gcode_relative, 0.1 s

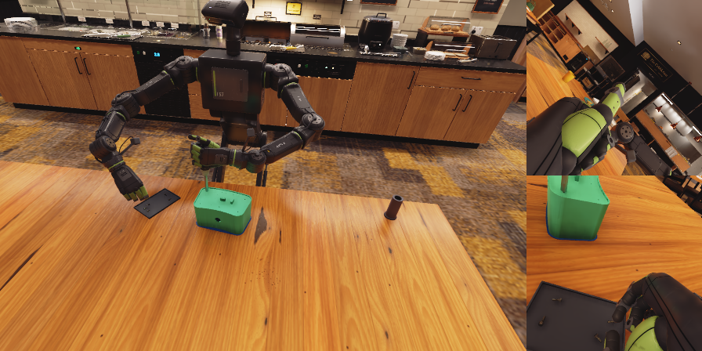R 579 -227 51, -18 15 -97, 65 76 0, 3, tips 18 34 106, 19 60 107, 6 44 74, -10 40 66, -22 39 59. L 521 -34 274, -49 -87 8, -87 47 -14, 0, tips 64 -95 80, 22 -40 76, 5 -37 74, -11 -36 73, -29 -46 77. Base. Camera 1303 288 748, -80 -8 -59, -13 99 5

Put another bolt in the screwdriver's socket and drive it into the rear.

T1 G91 G1 X1.0 Y-1.5 Z-8.6 A0.0 B-0.6 C0.6 S2.7
